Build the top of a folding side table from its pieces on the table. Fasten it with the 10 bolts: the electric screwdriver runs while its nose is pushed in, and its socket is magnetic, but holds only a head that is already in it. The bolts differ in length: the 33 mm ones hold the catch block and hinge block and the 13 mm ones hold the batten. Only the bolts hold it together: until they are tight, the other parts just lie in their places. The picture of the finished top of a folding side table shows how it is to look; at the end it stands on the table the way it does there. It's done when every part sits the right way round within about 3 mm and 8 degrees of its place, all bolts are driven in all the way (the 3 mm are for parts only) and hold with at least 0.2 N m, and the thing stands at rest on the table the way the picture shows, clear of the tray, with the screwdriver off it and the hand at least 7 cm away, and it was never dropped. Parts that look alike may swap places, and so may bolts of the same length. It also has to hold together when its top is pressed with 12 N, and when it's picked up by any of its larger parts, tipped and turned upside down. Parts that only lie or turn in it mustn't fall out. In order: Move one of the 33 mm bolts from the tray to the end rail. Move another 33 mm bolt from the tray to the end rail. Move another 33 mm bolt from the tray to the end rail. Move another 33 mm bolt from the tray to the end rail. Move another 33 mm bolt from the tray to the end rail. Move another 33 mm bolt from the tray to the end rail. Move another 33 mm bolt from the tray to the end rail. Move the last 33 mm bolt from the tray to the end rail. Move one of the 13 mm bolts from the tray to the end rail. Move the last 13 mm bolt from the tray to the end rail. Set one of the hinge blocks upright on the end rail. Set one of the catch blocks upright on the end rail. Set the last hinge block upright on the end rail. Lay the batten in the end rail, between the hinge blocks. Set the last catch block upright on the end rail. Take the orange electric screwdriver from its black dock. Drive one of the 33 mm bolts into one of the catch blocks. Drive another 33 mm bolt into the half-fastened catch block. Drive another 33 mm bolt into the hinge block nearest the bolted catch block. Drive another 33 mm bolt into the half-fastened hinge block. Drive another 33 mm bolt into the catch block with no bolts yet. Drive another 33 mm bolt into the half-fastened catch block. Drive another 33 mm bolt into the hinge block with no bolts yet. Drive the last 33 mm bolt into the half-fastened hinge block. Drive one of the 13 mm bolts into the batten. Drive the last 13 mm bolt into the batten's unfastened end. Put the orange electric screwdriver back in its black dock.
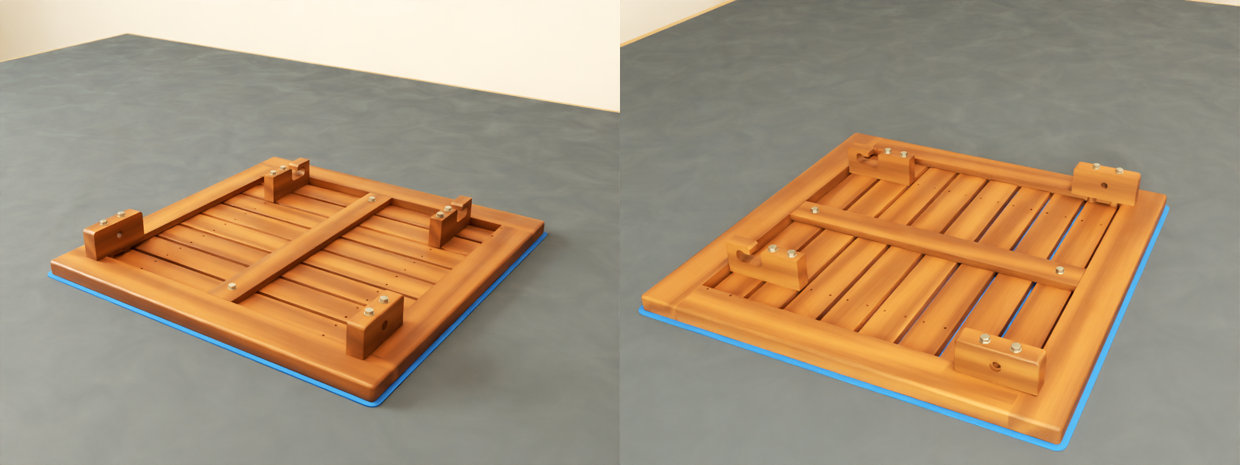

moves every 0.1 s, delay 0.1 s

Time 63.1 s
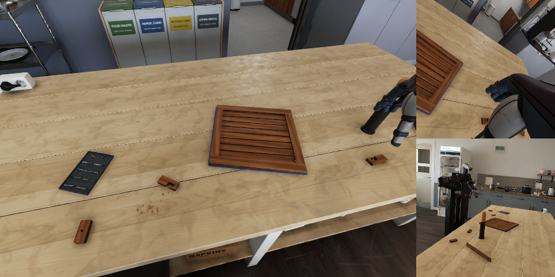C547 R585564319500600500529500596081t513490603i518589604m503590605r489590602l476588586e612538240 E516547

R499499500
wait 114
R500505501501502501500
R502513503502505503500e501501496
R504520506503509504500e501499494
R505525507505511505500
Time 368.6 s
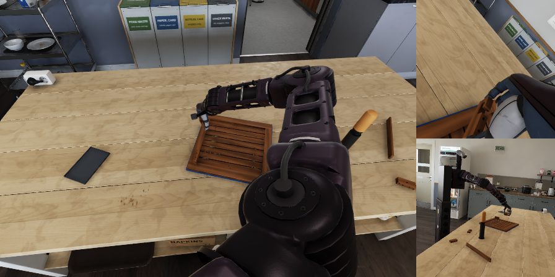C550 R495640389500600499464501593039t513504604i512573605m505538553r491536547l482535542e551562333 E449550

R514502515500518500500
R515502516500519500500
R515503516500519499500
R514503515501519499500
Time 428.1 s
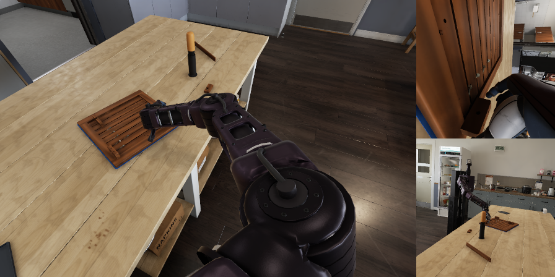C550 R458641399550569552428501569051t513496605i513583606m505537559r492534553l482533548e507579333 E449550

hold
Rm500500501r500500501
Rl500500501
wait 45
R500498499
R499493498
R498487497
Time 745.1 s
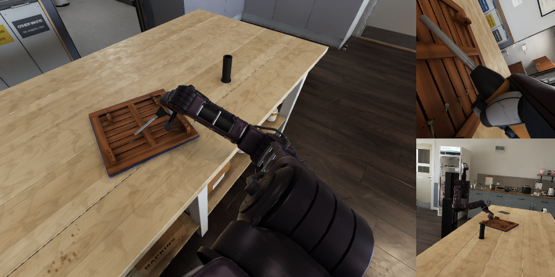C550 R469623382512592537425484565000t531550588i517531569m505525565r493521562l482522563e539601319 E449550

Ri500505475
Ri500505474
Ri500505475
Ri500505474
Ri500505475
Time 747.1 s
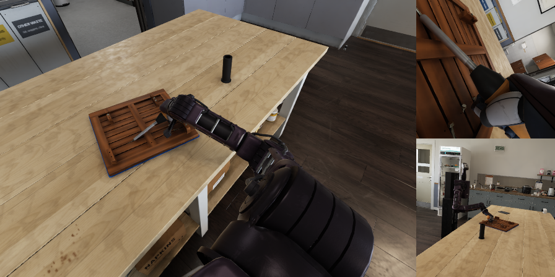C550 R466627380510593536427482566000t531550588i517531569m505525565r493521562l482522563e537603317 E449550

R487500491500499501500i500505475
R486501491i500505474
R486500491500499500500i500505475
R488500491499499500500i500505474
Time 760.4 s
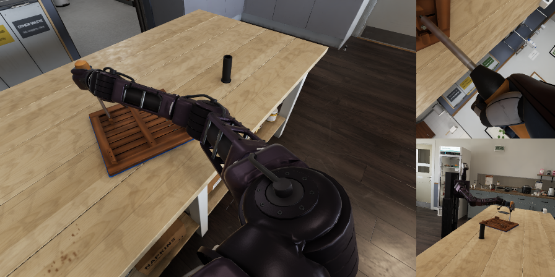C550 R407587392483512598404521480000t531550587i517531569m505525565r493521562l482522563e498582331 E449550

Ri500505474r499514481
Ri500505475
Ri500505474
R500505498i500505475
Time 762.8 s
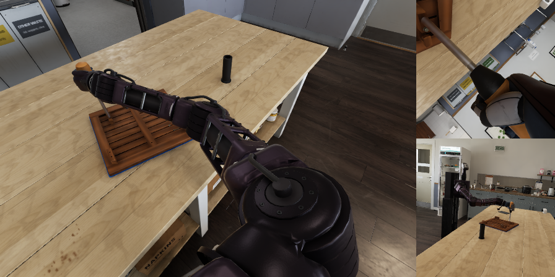C550 R407589392483512598404521480000t531550587i517531569m505525565r493521562l482522563e498582330 E449550

Ri500505474
Ri500505475
Ri500505474
Ri501505475
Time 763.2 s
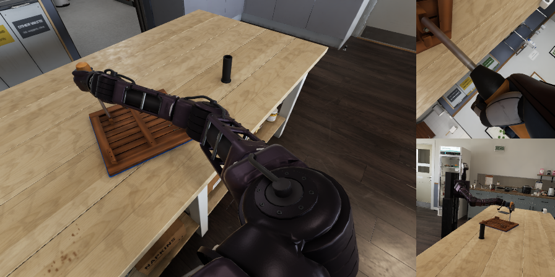C550 R407589392483512598404521480000t531550587i517531569m505525565r493521562l482522563e498582330 E449550

Ri501505474
R500505498i500505475
Ri500505474
R500506498i500505475
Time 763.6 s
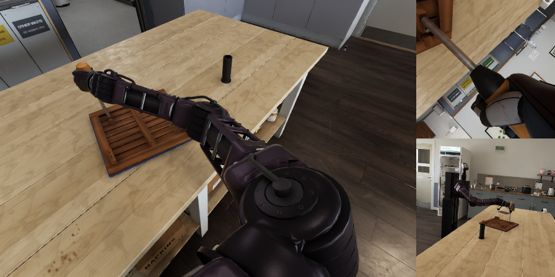C550 R407589392483512598404521480000t531550587i517531569m505525565r493521562l482522563e498582330 E449550

Ri500505474
Ri500505475
Ri500505474
Ri500505475
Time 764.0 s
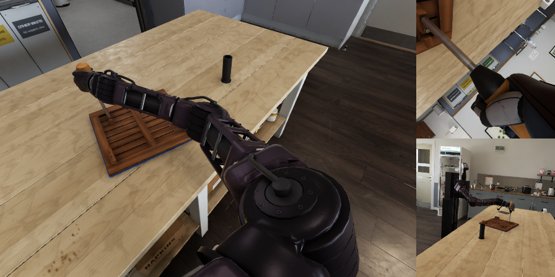C550 R407589392483512598404521480000t531550587i517531569m505525565r493521562l482522563e498582330 E449550

Ri500505474
Ri500505475
R500506499i500505474m499514482
Ri501505475
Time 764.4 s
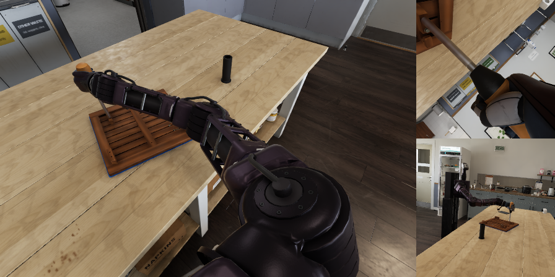C550 R407589392482512598404521480000t531550587i517531569m505525565r493521562l482522563e498582330 E449550

Ri501505474
Ri500505475
Ri500505474
Ri500505475
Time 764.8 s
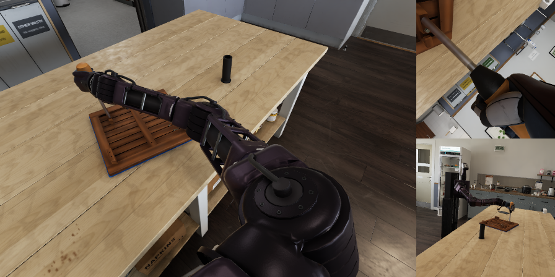C550 R407589392482512598404521480000t531550587i517531569m504525565r493521562l482522563e498582330 E449550

Ri500505474
Ri500505475m500514482e498510495
Ri500505474
Ri500505475
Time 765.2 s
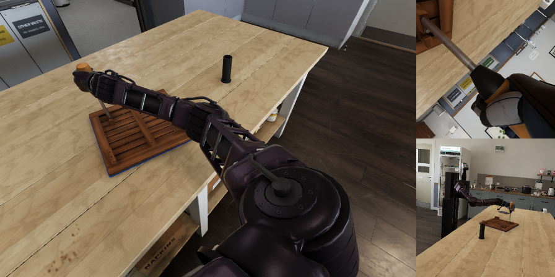C550 R407589392482512598404521480000t531550587i517531569m504525565r493521562l482522563e497584329 E449550

Ri500505474r499514481
Ri500505475
Ri500505474m500514482
Ri501505475
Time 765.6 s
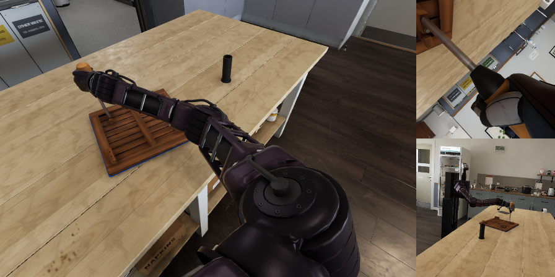C550 R407589392482512598404521480000t531550587i517531569m504525565r493521562l482522563e497584329 E449550

Ri501505474
Ri500505475
Ri500505474
Ri500505475
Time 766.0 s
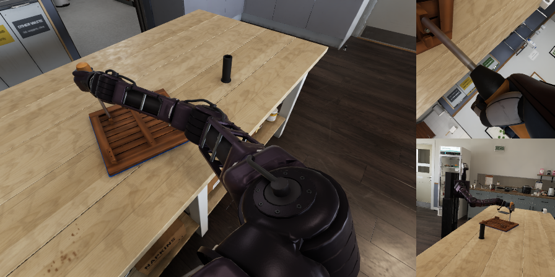C550 R407589392482512598404521480000t531550587i517531569m504525565r493521562l482522563e497584329 E449550

Ri500505474
Ri500505475m501514482l499510474
Ri500505474
Ri500505475
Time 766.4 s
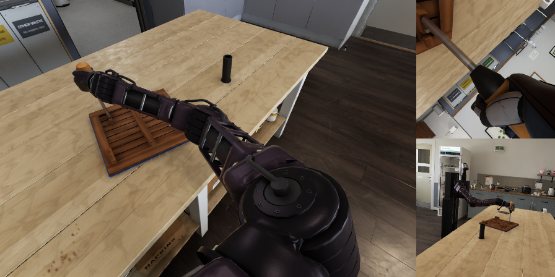C550 R407589392483512598404521480000t531550587i517531569m505525565r493521562l482522563e497584329 E449550

Rt497510495i500505474
Ri500505475
Ri500505474
Ri500505475m499514482
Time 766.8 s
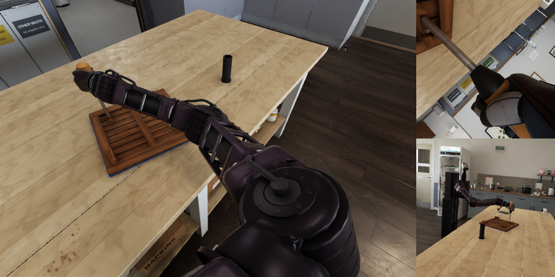C550 R407589392483512598404521480000t530550588i517531569m505525565r493521562l482522563e497584329 E449550

Ri500505474
Ri501505475l500510473
Rt498511494i501505474r498514481
Ri501505475
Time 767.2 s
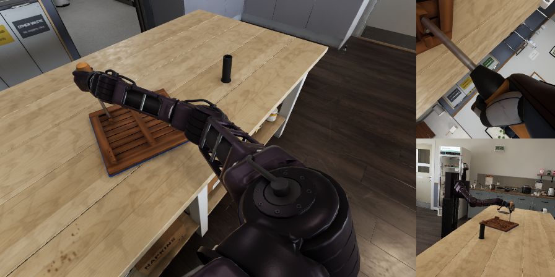C550 R407589392483512598404521480000t530550588i517531569m504525565r493521562l482522563e497584329 E449550

Ri500505474
Ri500505475
Ri500505474
Rt498511493i500505475
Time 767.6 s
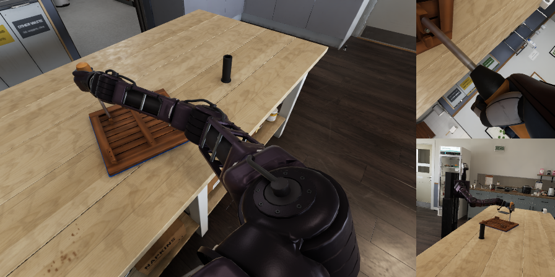C550 R407589392483512598404521480000t530550589i517531569m504525565r493521562l482522563e497584329 E449550

Ri500505474
Ri500505475
Ri500505474
Ri500505475
Ri500505474
Ri500505475m500514482
Ri500505474
Ri501505475
Ri501505474
Ri500505475
Ri500505474
Ri500505475
Ri500505474
Ri500505475
Ri500505474l500511473
Ri500505475m501514483
Ri500505474
Ri500505475
Ri500505474l499512473
Ri501505475
Ri501505474m500514482
Ri500505475
R499505498i500505474m499514482
R499501498i500505475
R499496498i500505474
R499492497500499499500t499510494i500505475
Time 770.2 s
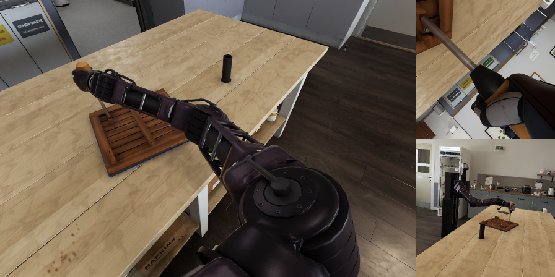C550 R407588392483512598404521480000t530550588i517531569m504525565r493521562l482523563e497584329 E449550

R498490496501498498500i500505474
R497488494502496497500i500505475
R497490491502494495500i500505474l498512473
R497493490503492492500i500505475
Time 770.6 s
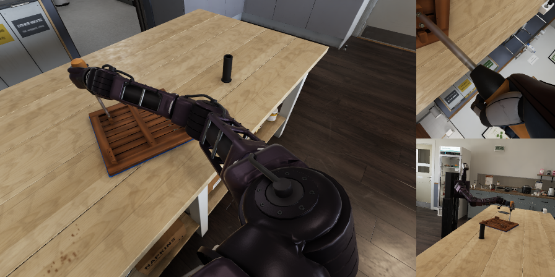C550 R406585390479511597406525477000t531550588i517531569m505525565r493521562l482523563e498581330 E449550

R497494489504490490500i500505474
R500497487503488488500i500505475
R505501484502488487500i500505474
R508502483502488487500i500505475l499512473
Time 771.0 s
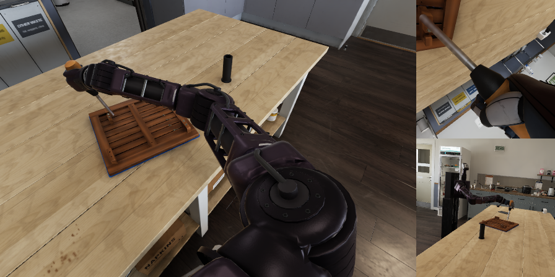C550 R405584386466510593416541465000t531550588i517531569m504525565r493521562l482522563e501576333 E449550

R509503483502488487500i500505474
R509504483502487486500i500505475
R509504483502487486500i500505474
R509504483502488486500t497510494i500505475
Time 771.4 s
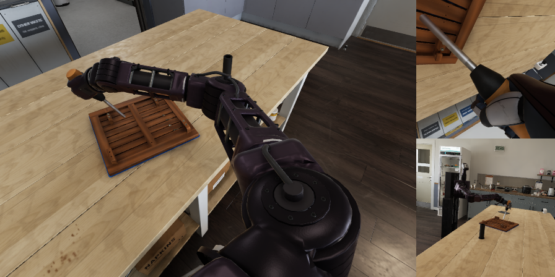C550 R408586378452514586433557453000t531550588i517531569m504525565r493521562l482522563e507570336 E449550

R510506483501488486500i500505474
R511508484500489486500i501505475
R511509484500489485500
R512512485499490484500
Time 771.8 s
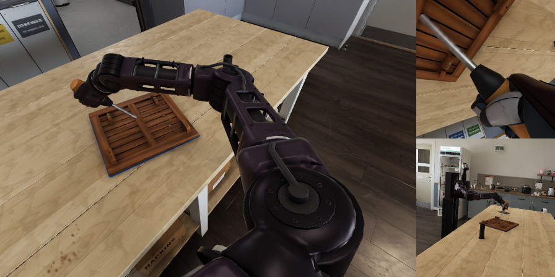C550 R412590372442523578454570445000t531551587i517531569m504525565r493521562l482522563e511566338 E449550

R512514485499490484500i500505474
R513516485498491484500i500505475m500514482
R514517485498491484500i500505474
R514517485498492483500i500505475
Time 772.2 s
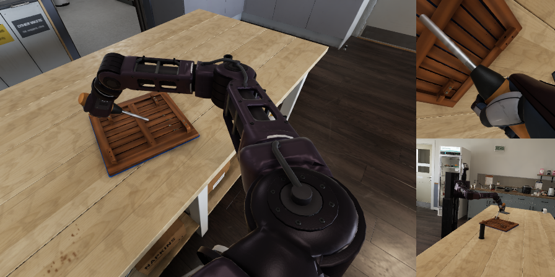C550 R417597366438538569479577439000t531551587i517531569m505525565r493521562l482522563e512563339 E449550

R513516485498492483500i500505474
R512517485498491484500i500505475
R511517486498491484500i500505474
R511519487498493484500i500505475e490498499
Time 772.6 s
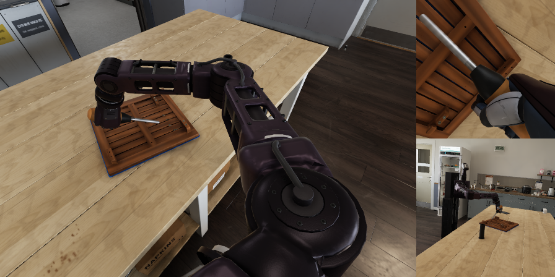C550 R423606359440554560506577437000t531551587i517531569m505525565r493521562l482522563e511563339 E449550

R510522489498494485500i500505474
R508524491498495488500t498510495i500505475
R506525493498497490500i500505474e490503497
R503521495499498493500i500505475
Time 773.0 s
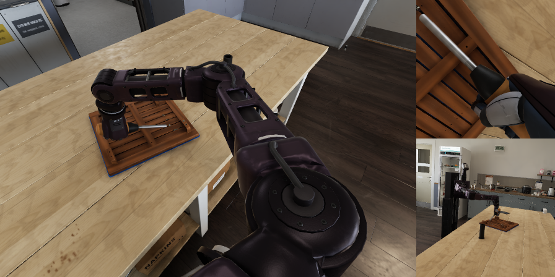C550 R427617355447566553526572436000t531550588i517531569m505525565r493521562l482522563e507564338 E449550

R502516497499499495500i500505474e493500499
R502509497i500505475
R501501498i500505474
Ri500505475
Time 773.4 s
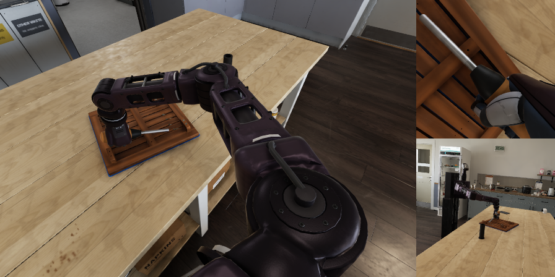C550 R428622355450570552531570436000t531550588i517531569m505525565r493521562l482522563e504563337 E449550

Ri500505474
Ri500505475
Ri500505474
Ri500505475
Ri500505474
Ri500505475
Ri500505474
Ri500505475
Ri500505474
Ri500505475
Ri500505474
Ri500505475
Ri500505474
R500499499501500500500i500505475
R501501499i500505474
R502502499501500501500i500505475
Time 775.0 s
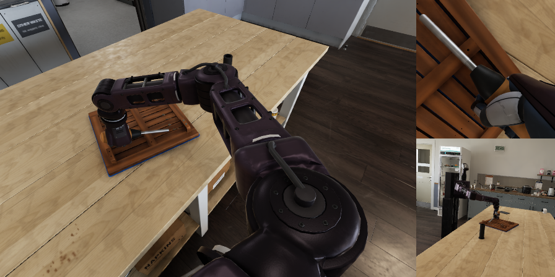C550 R428623355450569552530571436000t531550588i517531569m505525565r493521562l482522563e504564337 E449550

R503502499i500505474
R504502500i500505475
R505501501i500505474
R507500502500499499500i501505475
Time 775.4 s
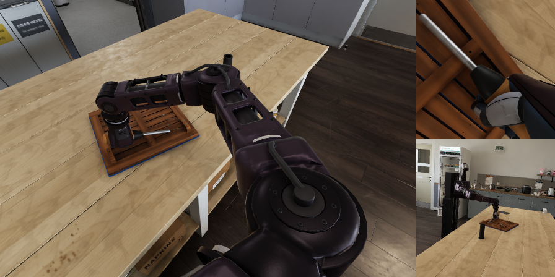C550 R429624355450568553530571437000t531550588i517531569m505525565r493521562l482523563e505564338 E449550

R508501503
R508500504500500500500t498511493
R507500503500500500500i500505474
R505500502i500505475
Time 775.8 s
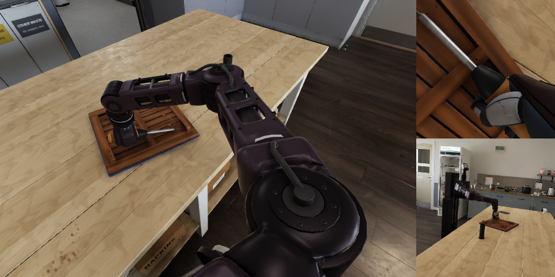C550 R432624357450569553531571437000t531550588i517531569m505525565r493521562l482522563e507564338 E449550

Ri500505474
Ri500505475
Ri500505474
Rt497510494i500505475
R503499500i500505474
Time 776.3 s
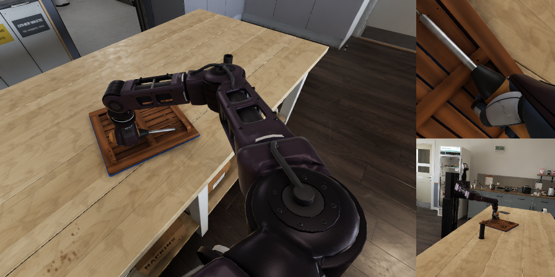C550 R432625357451569553531571437000t531550588i517531569m505525565r493521562l482522563e508564338 E449550

R504499501i500505475
Rt498510495i500505474
Ri500505475
R504500501i500505474
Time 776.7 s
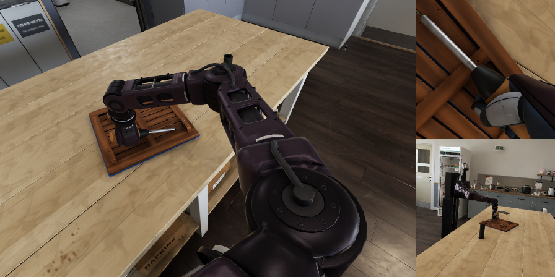C550 R433624358450569553531571437000t530550588i517531569m505525565r493521562l482522563e509564338 E449550

Ri500505475
Ri500505474
R504499501i500505475
Ri500505474
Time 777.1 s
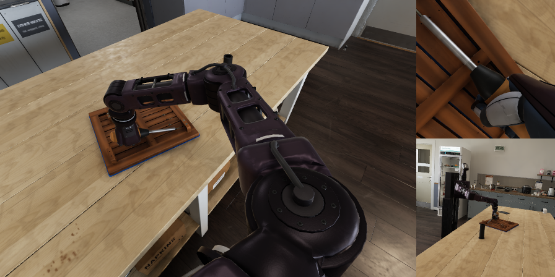C550 R433625358451569553531571437000t531550588i517531569m505525565r493521562l482522563e509564338 E449550

Ri500505475
R504500501i500505474
Ri500505475
Ri500505474
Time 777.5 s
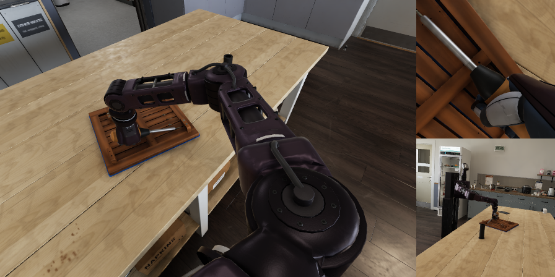C550 R433624358451569553531571437000t531550588i517531569m505525565r493521562l482522563e509564339 E449550

Ri500505475
Ri500505474
Ri501505475e505515497
hold
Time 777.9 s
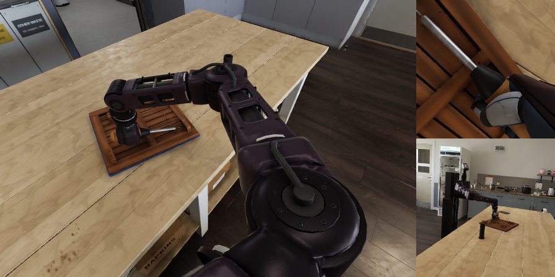C550 R433624358451569553531571437000t531550588i517531569m505525565r493521562l482522563e509564339 E449550

hold
Ri500505474
Ri500505475
Ri500505474
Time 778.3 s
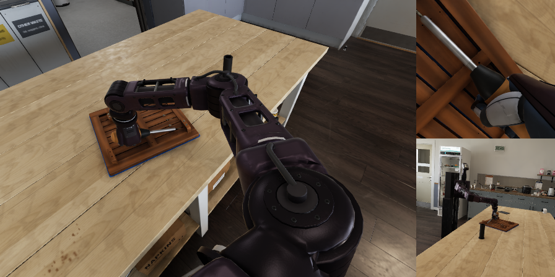C550 R433625358451569553531571437000t531550588i517531569m505525565r493521562l482522563e510568338 E449550

Ri500505475
Ri500505474
R503500501i500505475
Rt498511493i500505474
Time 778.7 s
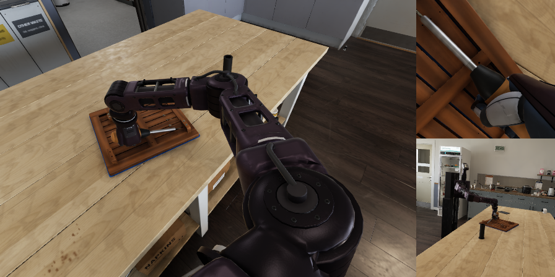C550 R433625358451569553531571437000t531550588i517531569m505525565r493521562l482522563e510568338 E449550

Ri500505475r499514481
Ri500505474
R501499499i500505475
R498498497i500505474
